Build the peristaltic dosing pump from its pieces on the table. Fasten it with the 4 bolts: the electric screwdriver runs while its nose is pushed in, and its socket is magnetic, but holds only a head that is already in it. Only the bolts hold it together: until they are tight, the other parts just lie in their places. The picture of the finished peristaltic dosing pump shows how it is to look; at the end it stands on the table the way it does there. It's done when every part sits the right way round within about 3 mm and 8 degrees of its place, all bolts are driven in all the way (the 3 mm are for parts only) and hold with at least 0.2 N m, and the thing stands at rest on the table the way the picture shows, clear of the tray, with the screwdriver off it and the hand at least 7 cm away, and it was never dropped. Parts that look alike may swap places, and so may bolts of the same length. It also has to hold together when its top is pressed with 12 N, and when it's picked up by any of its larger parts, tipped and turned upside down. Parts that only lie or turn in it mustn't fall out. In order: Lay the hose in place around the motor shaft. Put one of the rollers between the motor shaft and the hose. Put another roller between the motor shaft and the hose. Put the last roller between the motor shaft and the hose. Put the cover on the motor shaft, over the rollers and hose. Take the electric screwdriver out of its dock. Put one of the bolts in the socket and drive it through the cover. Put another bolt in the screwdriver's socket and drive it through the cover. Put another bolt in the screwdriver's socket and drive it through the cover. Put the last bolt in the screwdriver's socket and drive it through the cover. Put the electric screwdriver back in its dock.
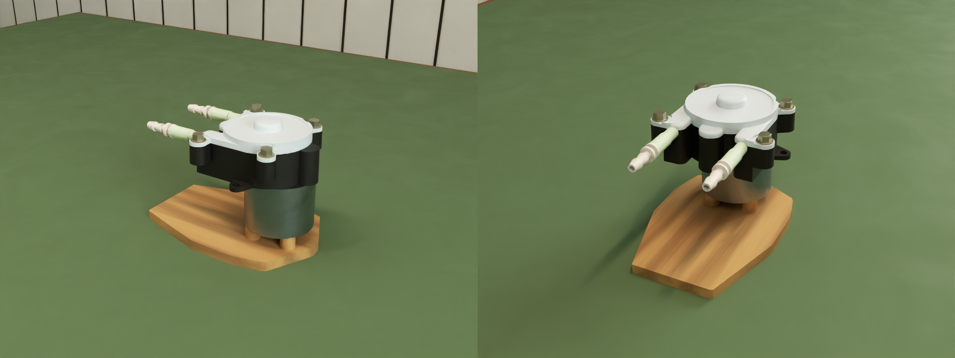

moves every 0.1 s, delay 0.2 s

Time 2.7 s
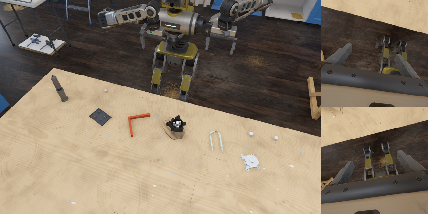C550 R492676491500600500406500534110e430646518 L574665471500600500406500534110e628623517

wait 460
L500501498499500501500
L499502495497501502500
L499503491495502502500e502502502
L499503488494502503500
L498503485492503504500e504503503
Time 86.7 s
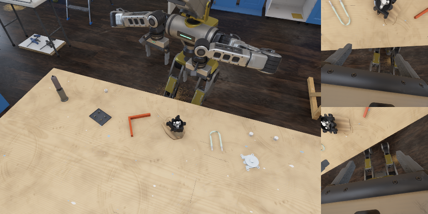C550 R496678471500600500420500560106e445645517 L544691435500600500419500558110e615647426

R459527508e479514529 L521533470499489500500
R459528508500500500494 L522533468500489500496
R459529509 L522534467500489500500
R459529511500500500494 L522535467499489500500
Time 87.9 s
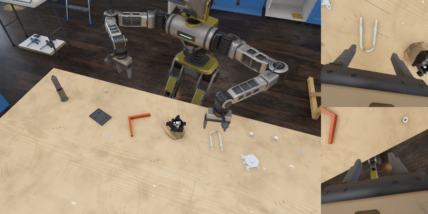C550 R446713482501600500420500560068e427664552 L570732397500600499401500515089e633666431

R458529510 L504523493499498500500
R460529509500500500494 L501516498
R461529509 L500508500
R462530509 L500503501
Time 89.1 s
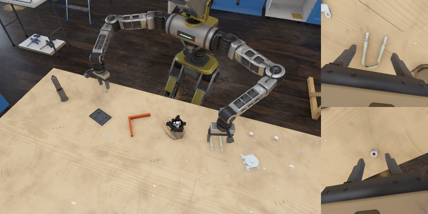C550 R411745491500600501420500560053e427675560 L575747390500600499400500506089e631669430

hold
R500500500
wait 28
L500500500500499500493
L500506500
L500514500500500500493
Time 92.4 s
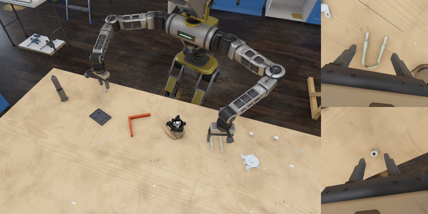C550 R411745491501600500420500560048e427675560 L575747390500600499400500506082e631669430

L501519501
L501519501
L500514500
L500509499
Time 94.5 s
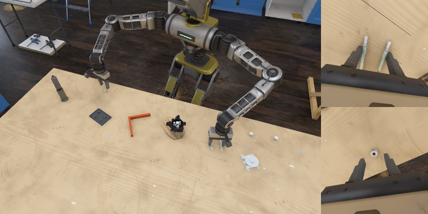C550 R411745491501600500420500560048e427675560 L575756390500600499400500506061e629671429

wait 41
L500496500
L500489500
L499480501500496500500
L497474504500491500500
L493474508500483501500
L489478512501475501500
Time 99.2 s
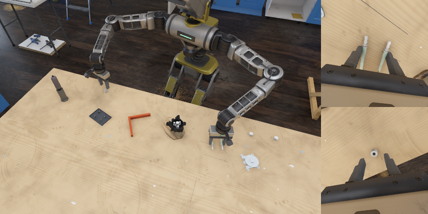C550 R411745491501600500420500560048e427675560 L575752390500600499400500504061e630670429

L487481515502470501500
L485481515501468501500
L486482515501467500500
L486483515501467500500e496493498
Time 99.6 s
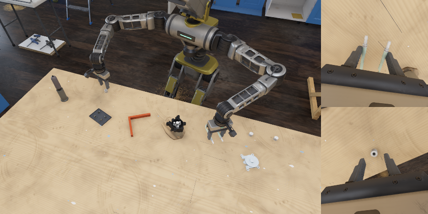C550 R411745491501600500420500560048e427675560 L571742395499600500404499470061e632668430

L486483515502468501500
L486482515502468501500
L486481515501467500500
L486481515501467500500
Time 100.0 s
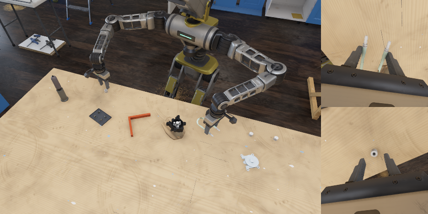C550 R411745491501600500420500560048e427675560 L564733402498600501433499425061e630665430

L485481515502468500500
L486481514502468500500
L486482514501467500500e493490497
Re500497500 L486484514501467500500
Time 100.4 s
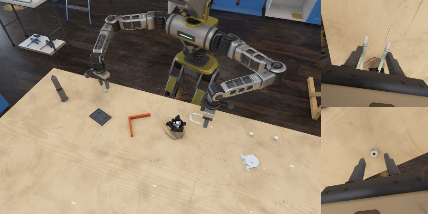C550 R411745491501600500420500560048e427675560 L559726408498600502470501405061e628664429

L485487512502468500500
L484491510502468500500
L482496509502467500500
L480498508502467500500
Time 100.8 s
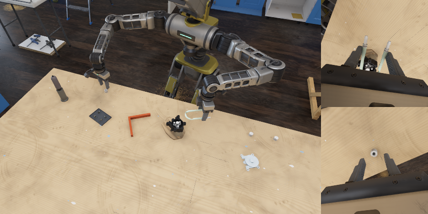C550 R411744491501600500420500560048e427674560 L552719413497600502517503402061e625660427

L478500506502468500500
L477503504502468500500
L477504503502468499500
L478505504502467499500e479495494
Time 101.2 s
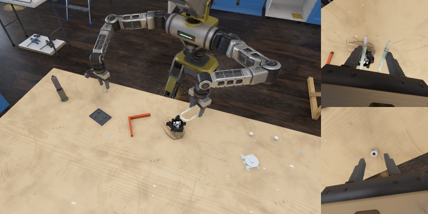C550 R411745491501600500420500560048e427674560 L544717417496600504561505421061e618658424

L478505504502467499500
L478505504502468500500
L478506504502468499500
L478506505502468499500
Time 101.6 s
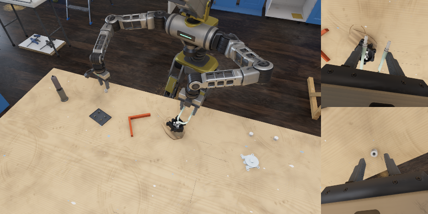C550 R411745491501600500420500560048e427675560 L535720419495600505591506458061e609657421

L478505504503467499500e478496498
L477505503503467499500
L477504502502468499500
L478504502502468499500
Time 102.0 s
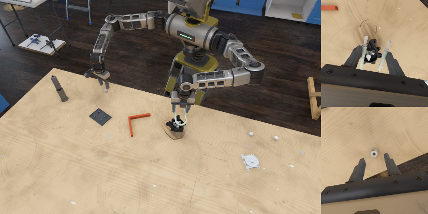C550 R411745491501600500420500560048e427675560 L524722421495600506599505511061e597655420

L480507502502471499500
L484511503502476499500
L490513503502483499500
L496514502
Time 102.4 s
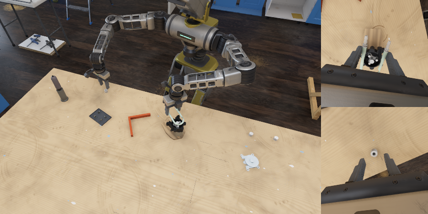C550 R411745491501600500420500560048e427675560 L515725422494600507585502553061e588656419

L499511500
hold
hold
hold
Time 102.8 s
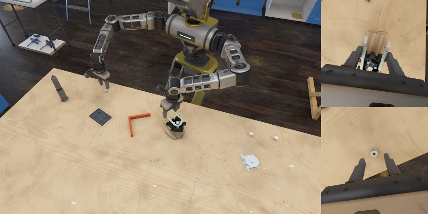C550 R411745491501600500420500560048e427675560 L513730422494600508579500562061e587658419

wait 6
L500501500500499500500
hold
hold
hold
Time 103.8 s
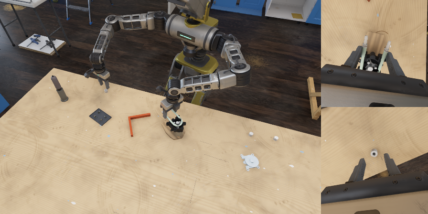C550 R411745491501600500420500560048e427675560 L513730422494600507579500562061e587658419

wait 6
L500505500
L500509500
L500509499
L500505499499500500500
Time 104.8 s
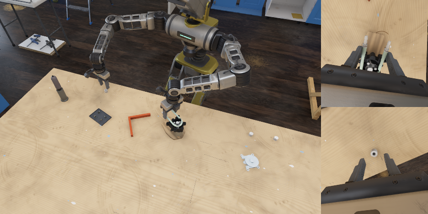C550 R411745491501600500420500560048e427675560 L513732422494600508578500562061e586659419

L501504499
hold
L502502499
L502502498
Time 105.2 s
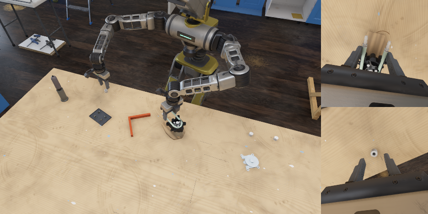C550 R411745491501600500420500560048e427675560 L513734422494600507578501562061e586660419

L501503498
L501502498
L501502498
L501502498
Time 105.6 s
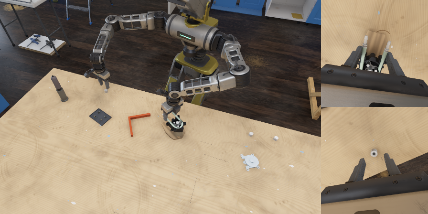C550 R411745491501600500420500560048e427675560 L514735421494600507578501562061e587660419

L500503498
L500503499
L500503499
hold
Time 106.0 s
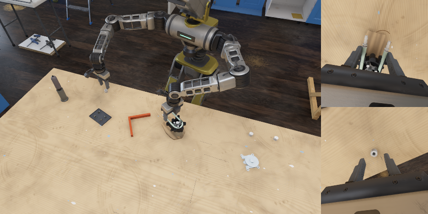C550 R411745491501600500420500560048e427675560 L514735421494600507578501562061e586660419

L500502499
L500502499499500499500
hold
L501501499
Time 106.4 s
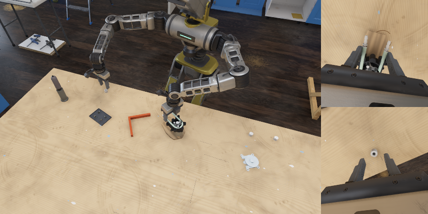C550 R411745491501600500420500560048e427675560 L514736421494600507578501562061e586661419

hold
hold
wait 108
L500500499499500499515
L500500499499500499513
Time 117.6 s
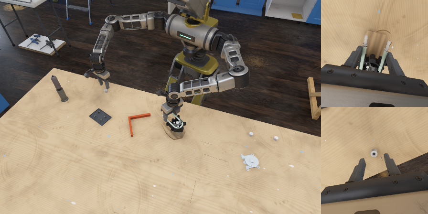C550 R411745491501600500420500560048e427675560 L514736421494600506578501562061e586661419

L500500499500500500500
hold
R500502500500500500494 L500498500
R500507499 L500492500
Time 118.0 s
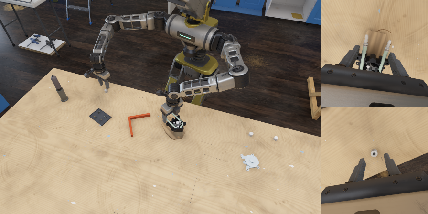C550 R411745491501600500420500560048e427675560 L514737421495600506578500562074e586661419

R500513499500500500492 L501485499
R500517499 L508477497500502500500e510486502
R499518500e500503496 L517473495499505500500
R500514499 L530473491499510500500
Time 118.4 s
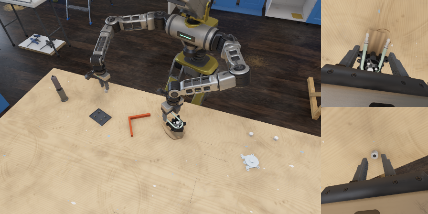C550 R411748491501600500420500560035e427676559 L514732421495600506579501562074e586659419

R500509499 L540476488499513500495
L544477486499514500500
R500502501500500500476 L544478487499515500500
L544478487499515500500
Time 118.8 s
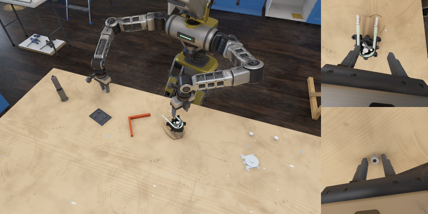C550 R411754491501600501420500560035e427678558 L528721416495600505587502549069e599655420

R500500500 L545479486499514500496e540500513
L545481485499514499500
L545482483499514499500
L545482484499515499500
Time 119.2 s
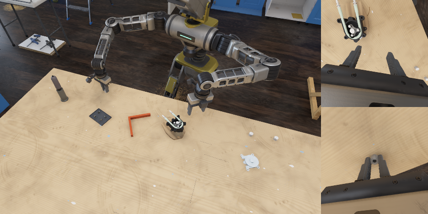C550 R411754491501600500420500560019e427677557 L550711410496600504596503527065e622655426

L545482486499515500497
L545486488499514499507
L545490489499513499500
L544496490499513499500
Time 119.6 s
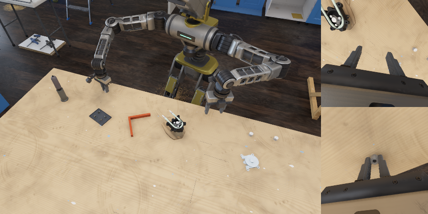C550 R411754491501600500420500560019e427677557 L566704404496600503600504508062e632658432

L544501492499513500496
L544508495499513500500
L544514498499513499496
L545518498499513499500
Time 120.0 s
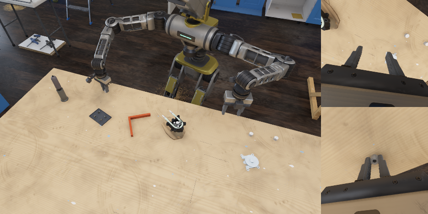C550 R411754491501600500420500560019e427677557 L585703400497600502599504488058e642665439

L546521498500512499500
L547524498500512499500e516521526
L547526499499512499497
L546525498499512500507
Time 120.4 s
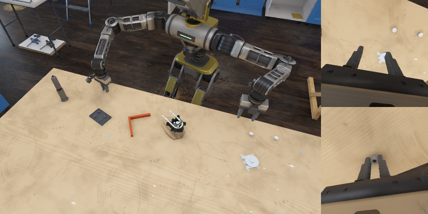C550 R411754491501600500420500560019e427677557 L608713399498600502595502468056e653675453

L546524498499512500500
L547523499499512499500
L548523500499512499497e507511520
L547523500499512499507
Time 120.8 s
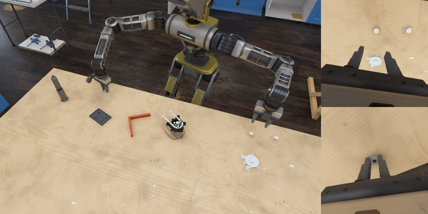C550 R411754491501600500420500560019e427677557 L628723399498600501588502452053e658681463

L545523500499513499507
L544522500499513499500e503505511
L541521499500511500500
L532523499500508500500
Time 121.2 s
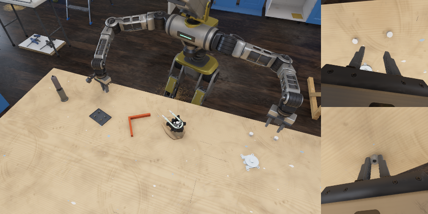C550 R411754491501600500420500560019e427677557 L647733399499600500577501437048e660684470

L521524499499506499500
L509520499
L502513499500501500503e499504499
L500506499500500500500
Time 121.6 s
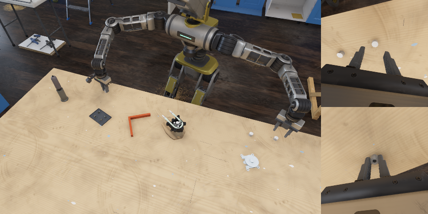C550 R411754491501600500420500560019e427677557 L657742398499600500571500430048e660684470

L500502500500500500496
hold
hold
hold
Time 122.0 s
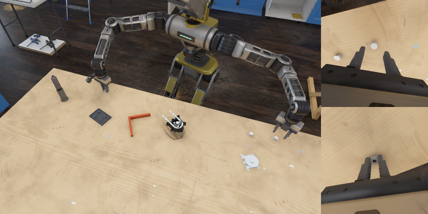C550 R411754491501600500420500560019e427677557 L657744398499600500571500430047e660685470

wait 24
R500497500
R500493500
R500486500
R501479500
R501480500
